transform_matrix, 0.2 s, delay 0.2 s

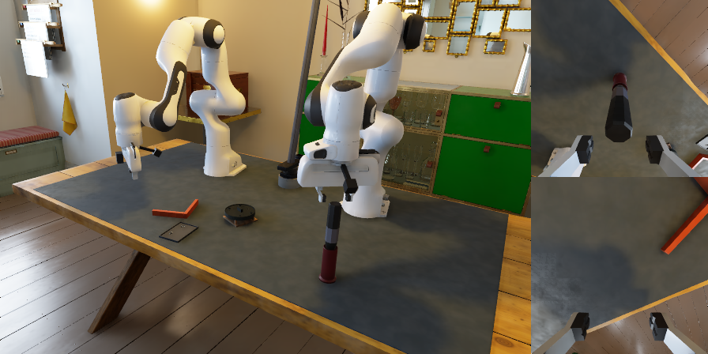R 550 -358 140, 0 0 -100, 50 87 0, 64. L 543 438 247, 0 0 -100, 65 -76 0, 56. Camera 1394 772 633, -79 -51 -35, -55 83 3
right matrix: -0.866 0.500 -0.002 0.550 0.500 0.866 0.001 -0.358 0.002 0.000 -1.000 0.140; gripper: 0.064
left matrix: 0.762 0.648 0.003 0.543 0.648 -0.762 0.003 0.438 0.004 0.000 -1.000 0.247; gripper: 0.056

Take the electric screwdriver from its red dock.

right matrix: -0.866 0.500 -0.002 0.550 0.500 0.866 0.001 -0.358 0.003 0.000 -1.000 0.140
left matrix: 0.762 0.648 0.004 0.543 0.648 -0.762 0.002 0.438 0.005 0.001 -1.000 0.209
